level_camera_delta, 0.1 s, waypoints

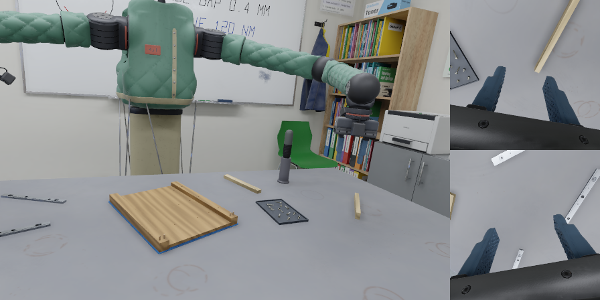R -591 156 651, 0 100 0, 96 0 -27, 72. L 392 191 810, -1 100 1, 98 1 -22, 50. Camera 362, 2 23 97, 100 -7 0

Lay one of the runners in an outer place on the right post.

R452519508500509500494 L531536495499514500490
